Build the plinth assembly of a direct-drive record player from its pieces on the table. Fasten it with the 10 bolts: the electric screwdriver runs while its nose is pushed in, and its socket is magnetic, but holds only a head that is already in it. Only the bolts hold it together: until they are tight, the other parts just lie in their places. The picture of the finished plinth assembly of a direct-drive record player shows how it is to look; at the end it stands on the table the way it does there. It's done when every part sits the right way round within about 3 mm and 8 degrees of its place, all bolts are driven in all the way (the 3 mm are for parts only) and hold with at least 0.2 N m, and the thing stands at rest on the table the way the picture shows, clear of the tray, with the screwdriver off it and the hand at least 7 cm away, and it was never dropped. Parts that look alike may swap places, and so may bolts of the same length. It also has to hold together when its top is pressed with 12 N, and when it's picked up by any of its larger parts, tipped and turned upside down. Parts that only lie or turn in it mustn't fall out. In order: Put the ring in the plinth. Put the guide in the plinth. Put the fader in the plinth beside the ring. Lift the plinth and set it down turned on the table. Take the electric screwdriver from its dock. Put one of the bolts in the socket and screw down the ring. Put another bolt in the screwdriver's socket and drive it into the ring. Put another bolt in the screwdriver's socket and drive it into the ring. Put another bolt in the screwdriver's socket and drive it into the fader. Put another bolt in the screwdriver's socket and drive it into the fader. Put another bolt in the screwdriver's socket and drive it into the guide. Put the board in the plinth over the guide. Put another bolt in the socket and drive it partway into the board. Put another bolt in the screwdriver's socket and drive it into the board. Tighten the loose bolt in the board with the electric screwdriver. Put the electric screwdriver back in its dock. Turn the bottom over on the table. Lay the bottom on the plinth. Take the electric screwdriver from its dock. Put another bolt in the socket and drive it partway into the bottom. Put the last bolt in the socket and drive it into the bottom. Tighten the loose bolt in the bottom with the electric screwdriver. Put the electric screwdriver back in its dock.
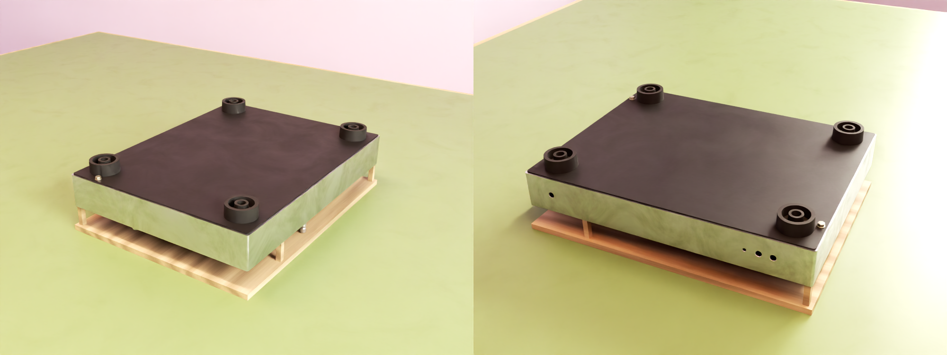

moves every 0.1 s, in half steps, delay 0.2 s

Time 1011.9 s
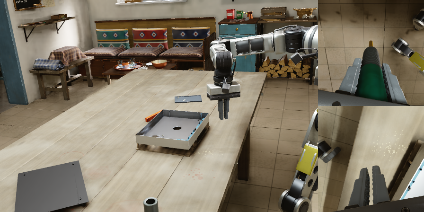C521 R550634552500600500401500485007e560584623 L607601477500600500557500582031e671545444

R500500500
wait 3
B501500499
R501500503 L499498502 B508500496
R498500508500502500500 L496498505500502500500 B519500491
R496502513500504500500 L488500506500504500500 B532500486
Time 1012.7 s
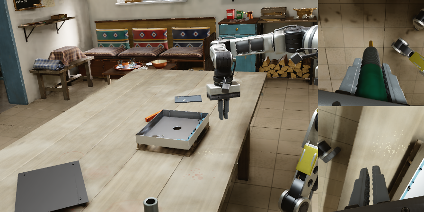C521 R549633552500600500401500485007e560584623 L606601477500600500557500582031e671545444

R497502516500504500500 L483500507500504500500 B542499480
R498502517500504500500 L484498510500504500500 B551499476
R498500517501504498500 L488498512500504500500 B558498473
R499500515501504498500 L490498506500504500500 B563498471
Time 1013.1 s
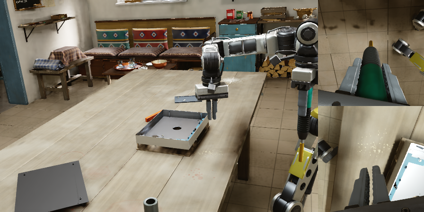C521 R534633553499600500400499493007e550584623 L584601474500600500564500577031e645545436

R499500511 L491498505 B564498469
R501500507500502500500 L496498505500502500500 B564499469
B562499471
R501500498 B557498473
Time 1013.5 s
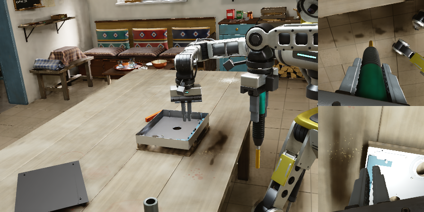C521 R510633554500600500400500505007e533583622 L551601469500600500572500569031e608545426

R500500496500498500500 L503496499500498500500 B550498476
R500500496 L508496497 B541499480
R499498488500498500500 L511496492500498500500 B531500485
R499498484500496500500 L511496487500496500500 B519500491
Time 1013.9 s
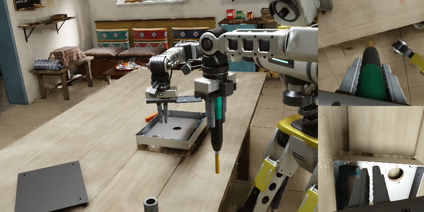C521 R490634553500600500401500512007e518583619 L525601466500600500577500564031e580545419

R498498481499494502500 L512496488500494500500
R500498482499494502500 L514496489
R501498485 L511496490499496502500
R497500492 L505498494
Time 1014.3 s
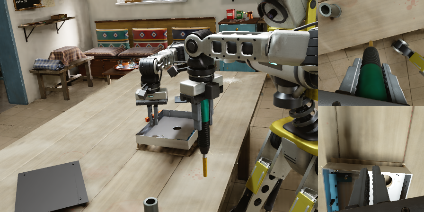C521 R486633549500600500400500509007e513584616 L522601463500600500576500565031e576545415

hold
R500500500 L500498500
hold
hold
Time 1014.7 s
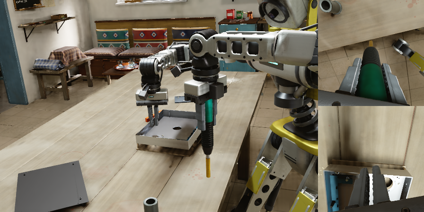C521 R486633548500600500400500509007e513584615 L523601462500600500575500566031e577545415

hold
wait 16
R495498506497504501506
R484494519491510500500
R475490533486518498508
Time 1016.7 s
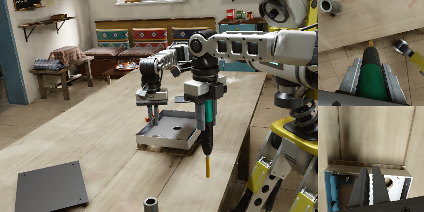C521 R485633549499600499401499510013e513584615 L523601462500600500575500566031e577545415

R468488543479524497500
R461484548477528498508
R460482550477528498500
R461480548475528497508
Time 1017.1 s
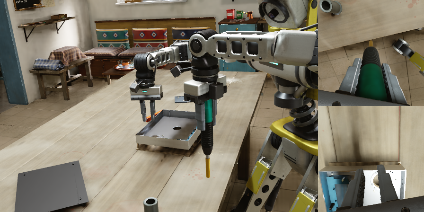C521 R479631556500599488403503524029e517583622 L523601462500600500575500566031e577546415

R461480548475528497500
R460484550477528498508
R460484545477528498500
R461486539477528498508
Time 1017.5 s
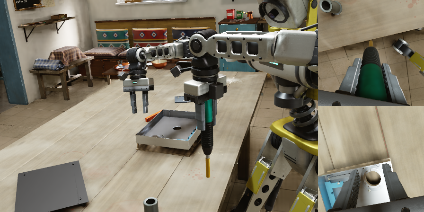C521 R470627568497595468412512545045e526582632 L523601462500600500575500566031e577546415

R462490533477528498500
R463492526477528498508
R464494518477528498500
R464494514477528498509
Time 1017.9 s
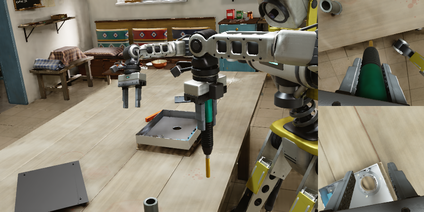C521 R461624575490588453423524559061e530581635 L523601462500600500575500566031e577546415

R466496510477528498500
R467496509477528498507
R466498506477528498500
R465498503477528498507
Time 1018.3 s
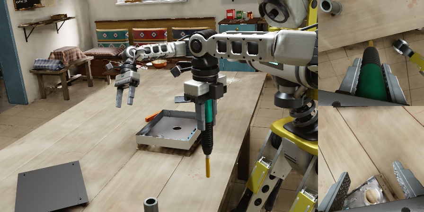C521 R455623577482580442436535568077e531582636 L523601462500600500575500566031e577545415

R466498501477528498500
R466498497477530498506
R467500495477528498500
R468502493477528498505
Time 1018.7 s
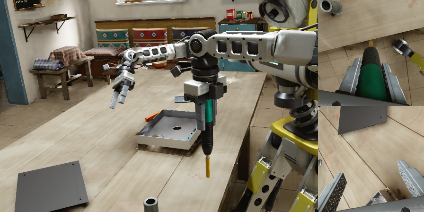C521 R447623578470569434452549573090e532583636 L523601462500600500575500566031e577545415

R468504489477528498500
R469504485477528498505
R469504485477528498500
R470506483477528498503
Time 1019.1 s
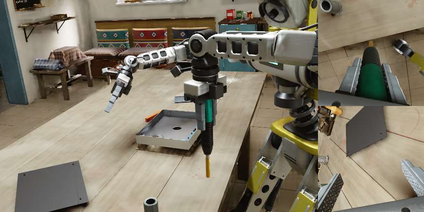C521 R439623576455557431471564571100e532585636 L523601462500600500575500566031e577545415

R471506482476530499500
R472508480477530498500
R471510477477528498500
R471512473477528498500
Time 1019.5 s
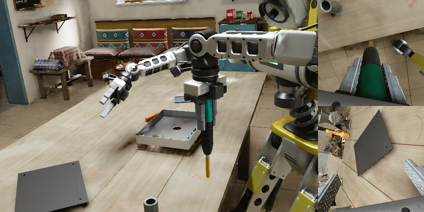C521 R433625572443546432485575564103e532587635 L523601462500600500575500566031e577545415

R471512468477528498500
R473514460477528498507
R477516451477528498500
R478518445477528498500e457476464
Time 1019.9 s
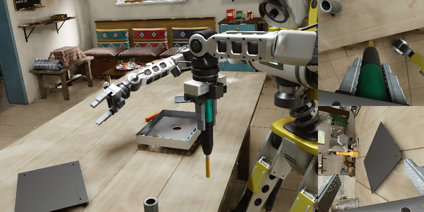C521 R426628565428535440500587550109e527591631 L523601462500600500575500566031e577545415

R479520443476528499500
R479526443477530498500e455496445
R479526441477530498500
R479522441477530498500
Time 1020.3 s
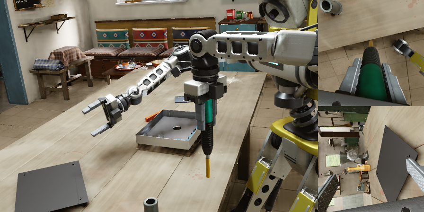C521 R421633552417526450511594532110e518589621 L523601462500600500575500566031e577545415

R480530444478528496500
R480528448479526497500
R483530456483522498500
R490528471489514499500
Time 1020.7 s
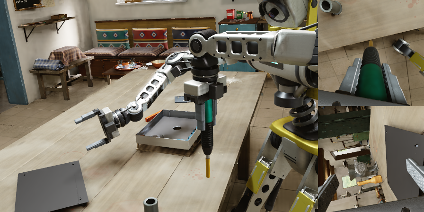C521 R416638540409521465517598512110e511595607 L523601462500600500575500566031e577545415

R495522487494508499500
R499514497
R500504500500500500500
hold
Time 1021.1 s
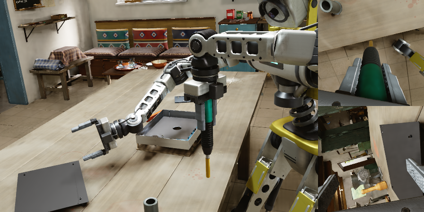C521 R415643536406519471519598505110e510600600 L523601462500600500575500566031e577545415

hold
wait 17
R500506500
R498522499
R496534498e498516481
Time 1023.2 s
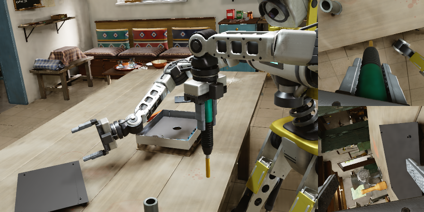C521 R415643536407519470519598506110e510600600 L523601462500600500575500566031e577545415

R495536497
R493528497
R493522497
R490514497
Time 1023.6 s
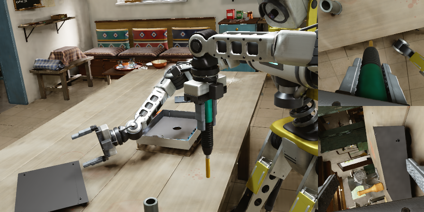C521 R414650535407519470518598506110e510603596 L523601462500600500575500566031e577546415

R487504496
R485500495
R485500495
R488500497500500500486
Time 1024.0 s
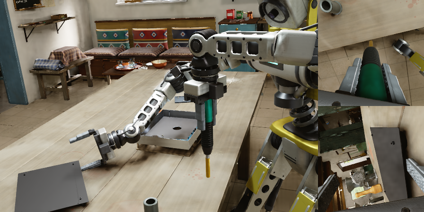C521 R411652535407519470519598506110e510605593 L523601462500600500575500566031e577545415

R493500497
hold
hold
hold
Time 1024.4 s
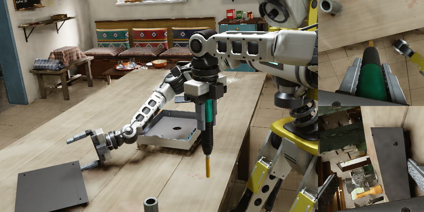C521 R409652534407520470519598506110e510606589 L523601462500600500575500566031e577546415

hold
R500494500499500502478
hold
R500498500
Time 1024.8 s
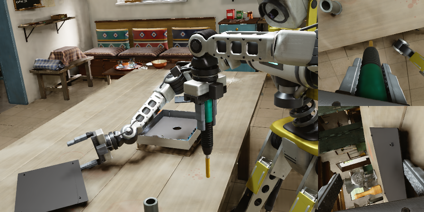C521 R409652534407519470519598506075e510606590 L523601462500600500575500566031e577546415

R500498500500500500475
R500498500
hold
hold
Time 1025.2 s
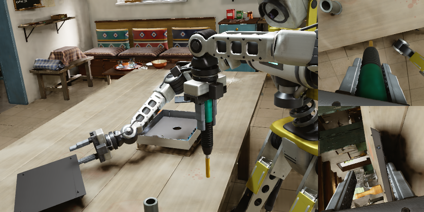C521 R409652534407519470519598506050e510606590 L523601462500600500575500566031e577546415

R500498500500500500476
hold
hold
hold
R500498500499500502483
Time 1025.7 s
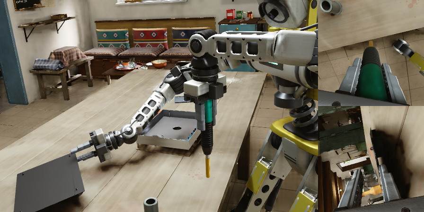C521 R409652534407520470519598506026e510606590 L523601462500600500575500566031e577546415

hold
R502500501500500500500
hold
hold
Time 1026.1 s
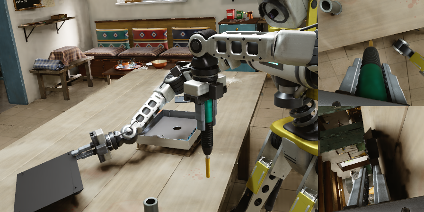C521 R409652534407519470518598506009e510606590 L523601462500600500575500566031e577546415

R500496500500500500491
hold
hold
hold
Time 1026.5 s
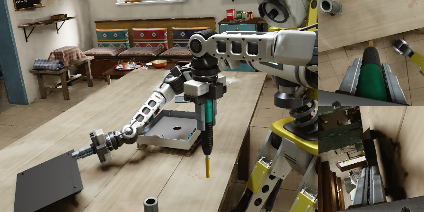C521 R409653534407521470519598507001e510606590 L523601462500600500575500566031e577546415

hold
hold
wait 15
R500488504504498506500
R502476510511496510500
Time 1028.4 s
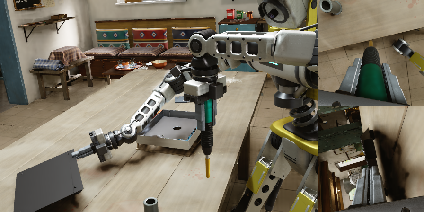C521 R409653534407521470520598507001e509605590 L523601462500600500575500566031e577546415

R504462515520492514500
R505448522525490517500
R507442528530490517500
R509440533531490515500e499452548
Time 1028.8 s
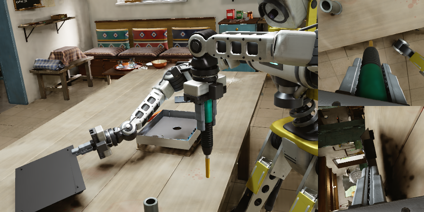C521 R409647536407519468513597520001e509601596 L523601462500600500575500566031e577546415

R513438537531488515500
R517436539532488516500
R521438539532490516500
R525440536531490515500
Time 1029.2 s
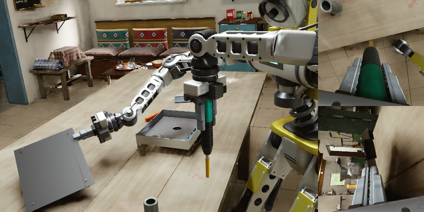C521 R412635543409518464501590544001e510590608 L523601462500600500575500566031e577545415

R526444533531490515500
R529444527532490516500
R531446524532490516500e522454537
R533450518532488516500 Le500502500
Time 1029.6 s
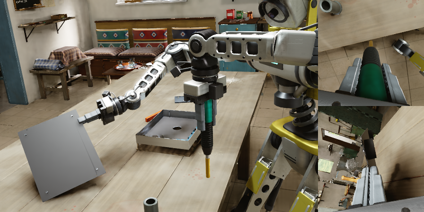C521 R417623550410519461488576564001e515579618 L523601462500600500575500566031e577545415

R537452511532488516500e523462531
R537458502532490516500 Le502506501
R534458490534490516500
R531464477532488516500
